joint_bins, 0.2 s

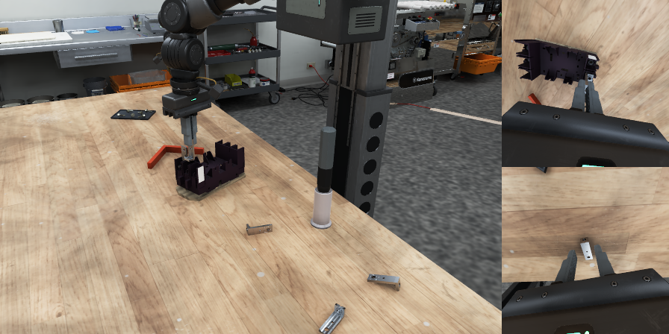R joints 81 70 -115 101 -57 -9 -72, 392 -511 58, 0 0 -100, 18 -98 0, 34. L joints 96 21 -121 77 -63 12 80, 600 229 148, -1 0 -100, 93 37 -1, 4. Torso joints 783. Base. Camera 889 1140 540, -40 -80 -44, -89 45 -1

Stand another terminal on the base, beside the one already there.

128 128 128 128 128 128 128 79 127 127 128 126 129 128 127 0 128 128 128 128
